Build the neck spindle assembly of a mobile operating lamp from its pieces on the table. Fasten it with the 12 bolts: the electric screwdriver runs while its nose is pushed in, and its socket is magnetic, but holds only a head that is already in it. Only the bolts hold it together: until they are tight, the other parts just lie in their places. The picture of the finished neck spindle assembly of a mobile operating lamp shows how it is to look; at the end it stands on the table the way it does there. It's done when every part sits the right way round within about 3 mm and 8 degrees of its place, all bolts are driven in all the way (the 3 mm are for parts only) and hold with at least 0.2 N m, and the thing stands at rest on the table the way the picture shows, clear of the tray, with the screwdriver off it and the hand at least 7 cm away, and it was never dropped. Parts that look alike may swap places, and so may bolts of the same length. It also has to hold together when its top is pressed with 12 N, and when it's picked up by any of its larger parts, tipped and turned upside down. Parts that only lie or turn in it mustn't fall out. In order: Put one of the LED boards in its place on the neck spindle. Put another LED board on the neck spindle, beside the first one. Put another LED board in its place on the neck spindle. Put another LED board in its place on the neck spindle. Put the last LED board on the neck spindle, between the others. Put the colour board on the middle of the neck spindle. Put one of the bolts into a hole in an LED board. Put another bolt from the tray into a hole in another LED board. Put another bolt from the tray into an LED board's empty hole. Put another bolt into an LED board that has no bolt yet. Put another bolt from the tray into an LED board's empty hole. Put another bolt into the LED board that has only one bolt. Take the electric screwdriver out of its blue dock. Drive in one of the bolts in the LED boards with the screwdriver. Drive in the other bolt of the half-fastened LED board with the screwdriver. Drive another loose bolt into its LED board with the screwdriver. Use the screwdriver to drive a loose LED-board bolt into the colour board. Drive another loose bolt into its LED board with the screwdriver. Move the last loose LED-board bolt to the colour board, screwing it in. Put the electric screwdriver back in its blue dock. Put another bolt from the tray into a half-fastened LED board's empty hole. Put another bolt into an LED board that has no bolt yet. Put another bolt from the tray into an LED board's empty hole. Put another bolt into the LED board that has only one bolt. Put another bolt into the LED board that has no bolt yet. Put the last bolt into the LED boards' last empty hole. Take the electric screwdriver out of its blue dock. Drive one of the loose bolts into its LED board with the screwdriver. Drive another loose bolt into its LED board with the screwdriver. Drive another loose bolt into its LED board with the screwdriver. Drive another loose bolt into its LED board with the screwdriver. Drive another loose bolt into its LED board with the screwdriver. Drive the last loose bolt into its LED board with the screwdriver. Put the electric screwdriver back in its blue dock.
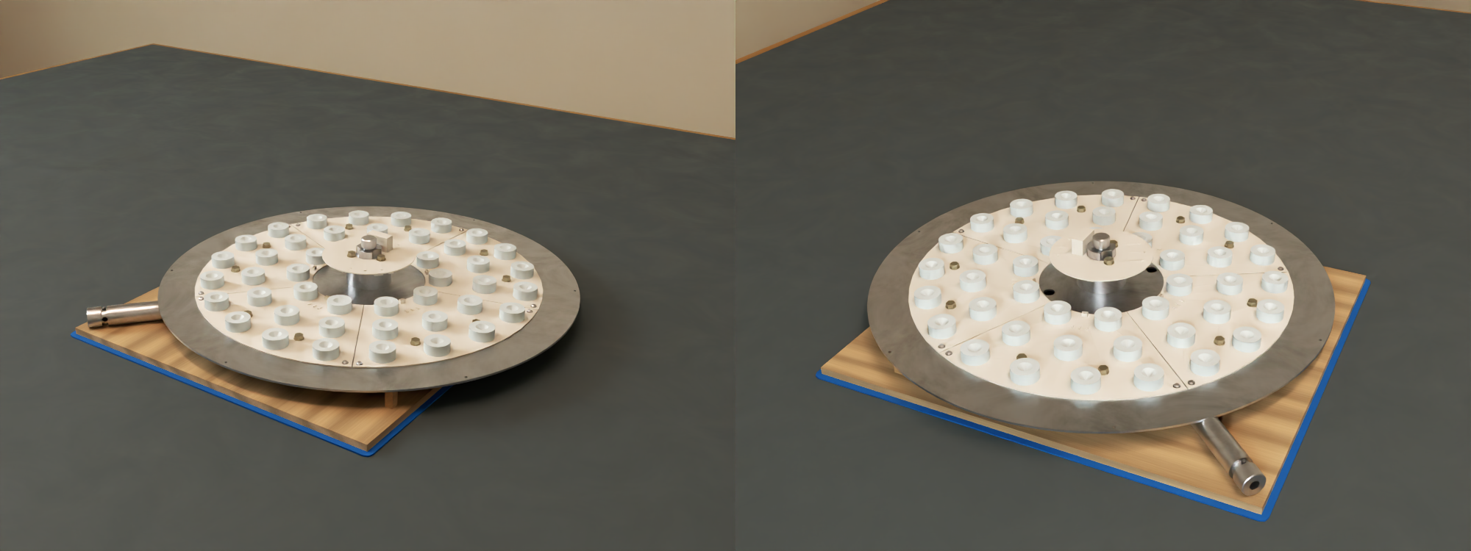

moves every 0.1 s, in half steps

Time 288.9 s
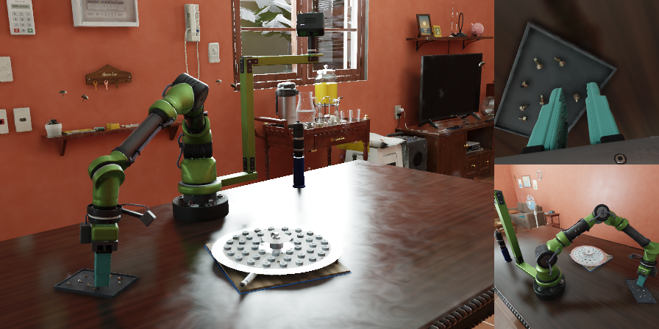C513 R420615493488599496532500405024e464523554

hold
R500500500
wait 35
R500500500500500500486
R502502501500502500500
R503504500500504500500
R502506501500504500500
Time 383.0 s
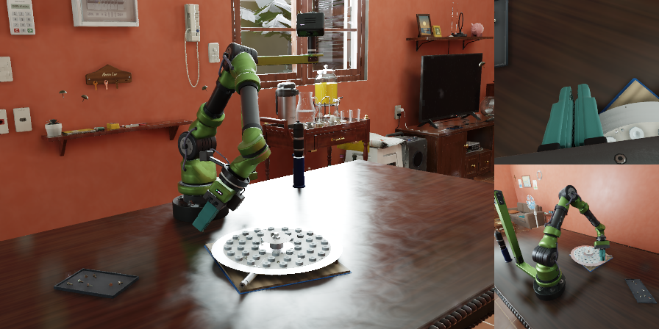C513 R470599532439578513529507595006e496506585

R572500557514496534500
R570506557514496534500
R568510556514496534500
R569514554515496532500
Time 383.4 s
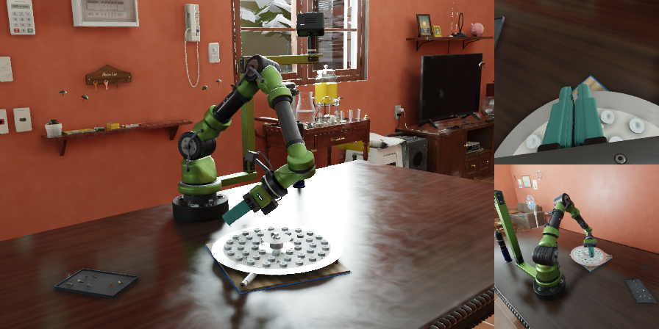C513 R485600545420558517524504597006e511515589

R561520548513498528500
R548528543510500523500
R529532531506500515500
R515528517504500508500e525534504
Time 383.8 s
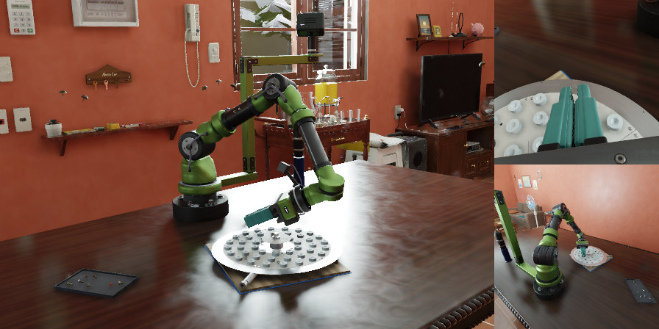C513 R496606554411541520522501597006e521527590

R507518508503500502500
hold
hold
hold
hold
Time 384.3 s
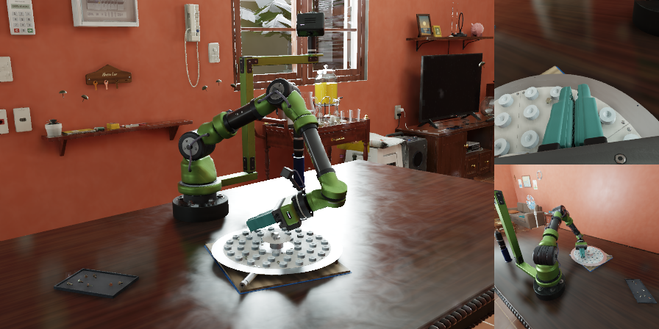C513 R497608555411540521522500597006e523529591

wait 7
R502500501
R504502501
R506504502
R504504501
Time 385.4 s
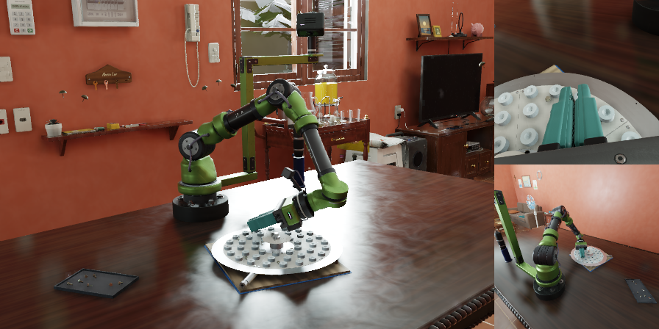C513 R498608555411540521522500597006e523530591

R502504501
R500504503
R500504503
R502504501
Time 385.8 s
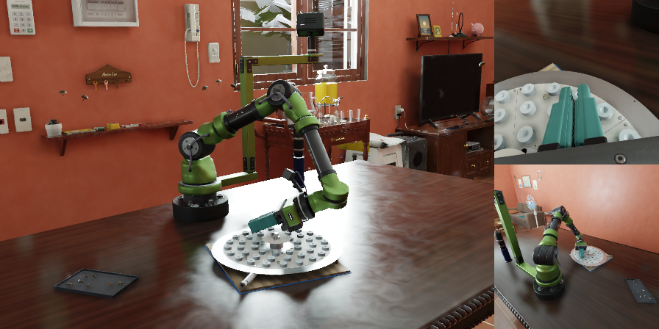C513 R498609555411540521522500597006e523530591

R500504500
R499502502
hold
hold
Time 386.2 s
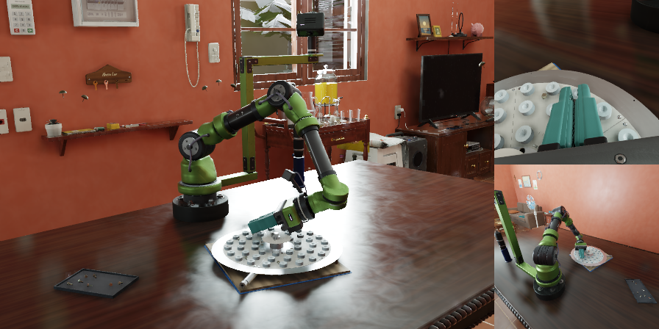C513 R498610556411540521522500597006e523531591

hold
hold
hold
hold
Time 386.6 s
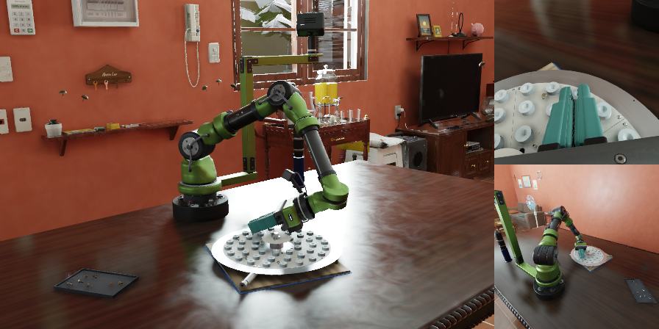C513 R498610556411540521522500597006e523531591

hold
hold
hold
hold
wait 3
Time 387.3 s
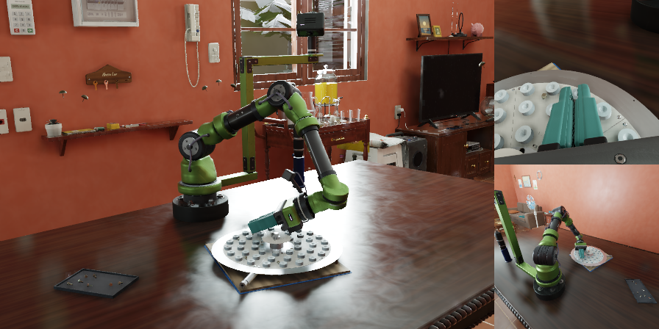C513 R498610556411540521522500597006e523531591

hold
hold
hold
hold
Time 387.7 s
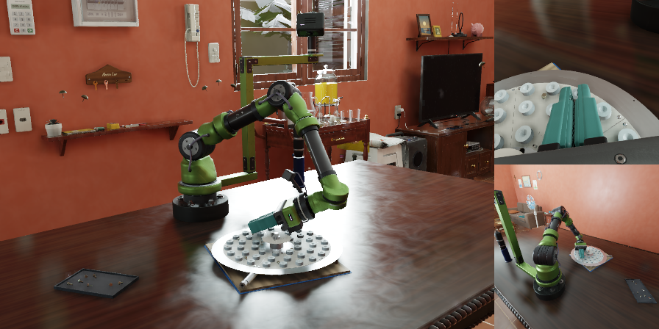C513 R498610556411540521522500597006e523531591

hold
R499500502
R497500500
R497500500
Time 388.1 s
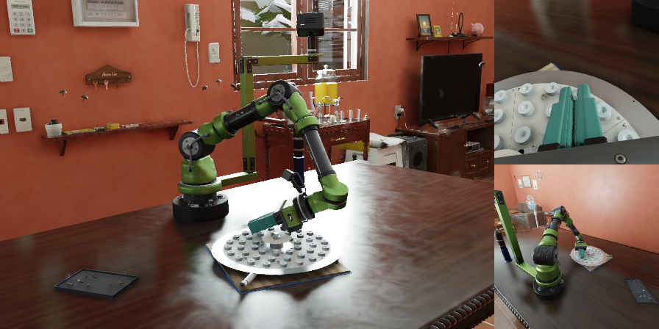C513 R498610556411540521522500597006e523530591

R497502500
R496502499
hold
R499500502
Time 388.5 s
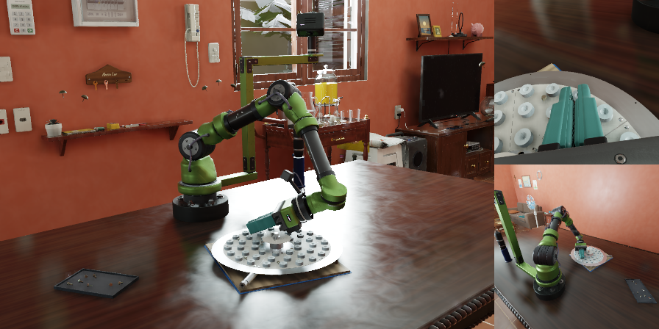C513 R497610556411540521522500597006e523530591

R502500504
R502500501
hold
R500502500
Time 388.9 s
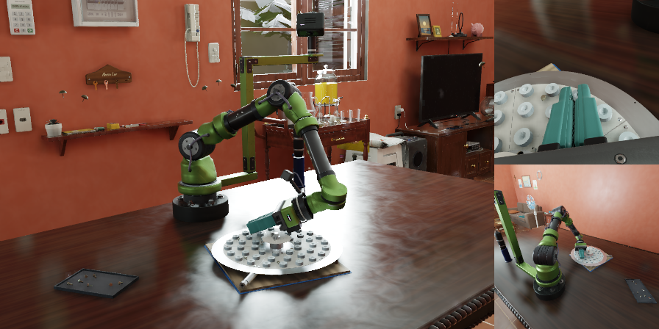C513 R497610556411540521522500597006e523530591

R500504500
R501504498
hold
R499500502
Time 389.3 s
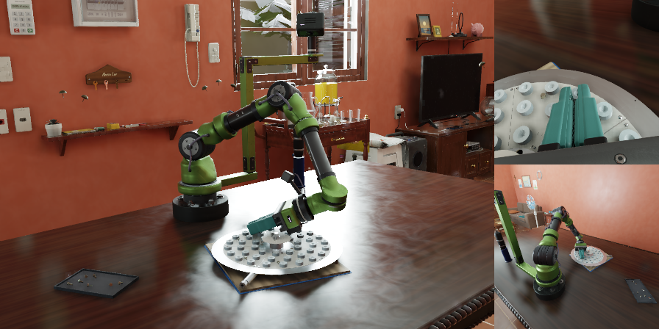C513 R497611556411540521522500597006e523531590

R497500500
R500500497
hold
R502500501
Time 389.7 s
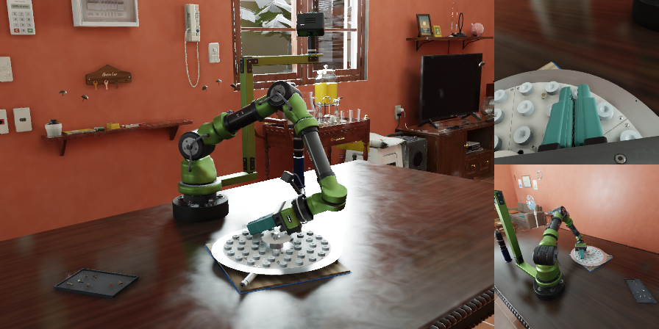C513 R497611556411540521522500597006e523531590

hold
R499500502
R496500502
R498502499
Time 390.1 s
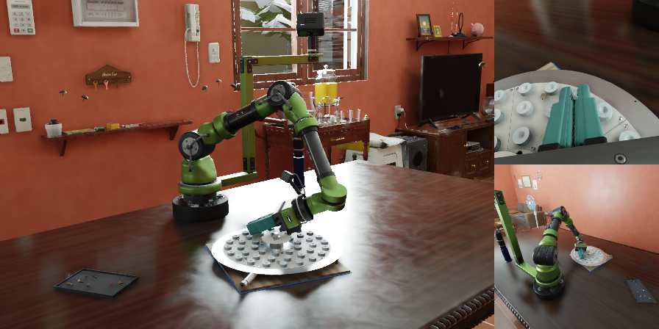C513 R497611556411540521522500597006e523531591

R500502497
R503502500
R503502502
hold
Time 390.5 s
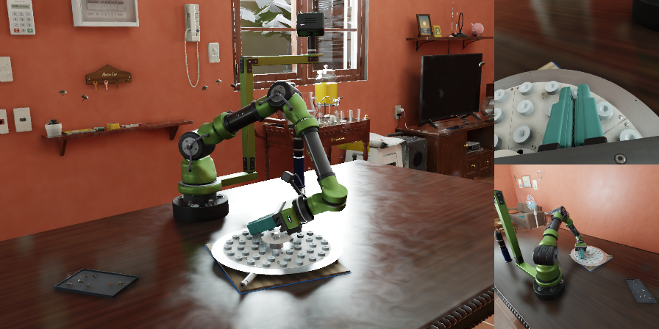C513 R497611556410540520522500597006e523531590

R499502502
hold
hold
hold
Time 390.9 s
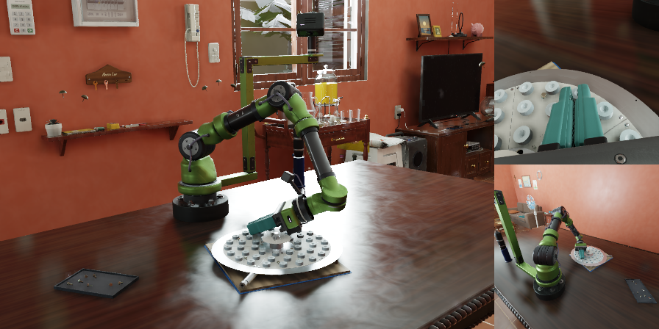C513 R497611556411540520522500597006e523531590

hold
hold
hold
hold
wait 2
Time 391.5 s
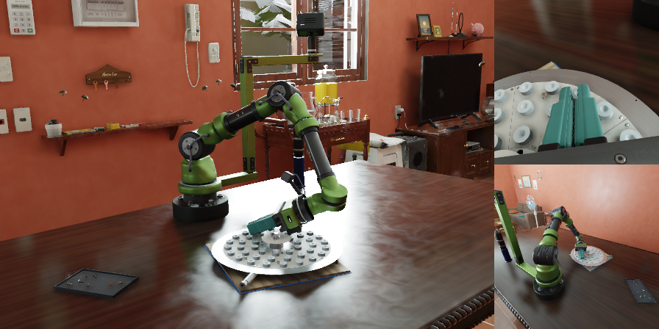C513 R497611556411540520522500597006e523531590

hold
hold
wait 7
R499502502500500500515
R499502502500500500506
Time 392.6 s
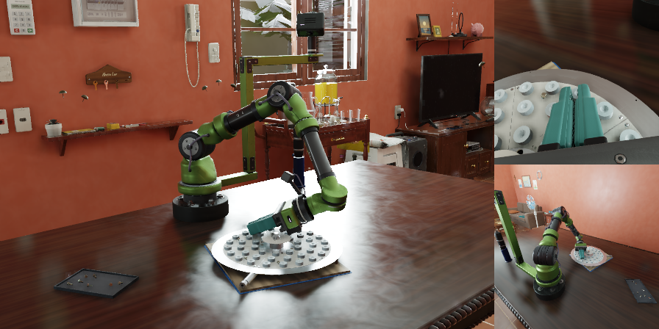C513 R497611556411540520522500598006e523531590

hold
R500500500
hold
R500498500
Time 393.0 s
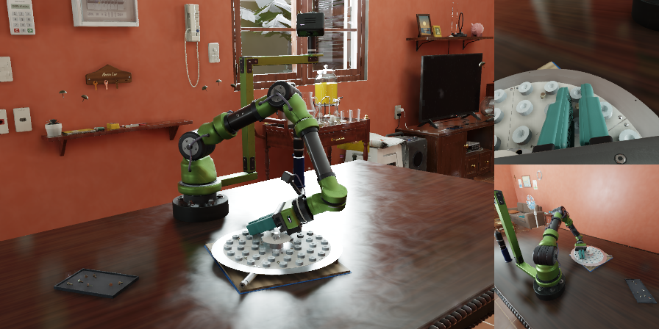C513 R497611556411540520522500597012e524531590

R500494500
R501492498
R504490498500500500512
R504490498
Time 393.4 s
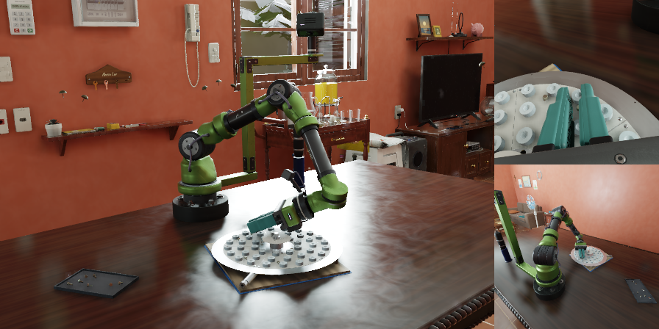C513 R498609556411540520522500597012e523530591

R504490498
R506490499
R506490499
R503492500
